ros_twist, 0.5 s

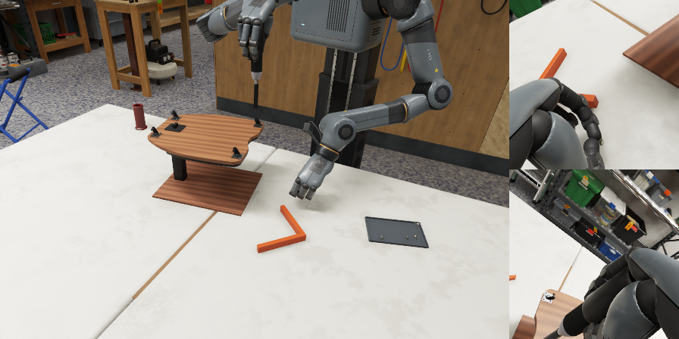R 504 41 1168, 9 0 -100, 98 19 9, 17, tips 10 30 122, 25 65 124, 6 61 124, -14 43 57. L 469 188 786, -5 -28 -96, -97 -21 11, 0, tips 17 -40 107, 24 -52 109, 6 -44 66, -13 -41 59. Base. Camera 1197 638 1406, -64 -55 -54, -66 75 2

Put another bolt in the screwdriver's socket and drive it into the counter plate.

right_twist: {linear: {x: 0.000, y: 0.000, z: 0.000}, angular: {x: 0.00, y: 0.00, z: 0.00}}
right_gripper: {position: 0.002}
right_thumb: {thumb_x: 0.000, thumb_y: 0.000, thumb_z: 0.000}
right_index: {index_x: 0.000, index_y: 0.000, index_z: 0.000}
right_middle: {middle_x: 0.000, middle_y: 0.000, middle_z: 0.000}
right_ring: {ring_x: 0.000, ring_y: 0.000, ring_z: 0.000}
left_twist: {linear: {x: 0.014, y: 0.005, z: 0.098}, angular: {x: -0.62, y: 0.31, z: -0.09}}
left_gripper: {position: 0.000}
left_thumb: {thumb_x: 0.000, thumb_y: 0.000, thumb_z: 0.000}
left_index: {index_x: 0.000, index_y: 0.000, index_z: 0.000}
left_middle: {middle_x: 0.000, middle_y: 0.000, middle_z: 0.000}
left_ring: {ring_x: 0.000, ring_y: 0.000, ring_z: 0.000}
cmd_vel: {linear: {x: 0.000, y: 0.000}, angular: {z: 0.000}}
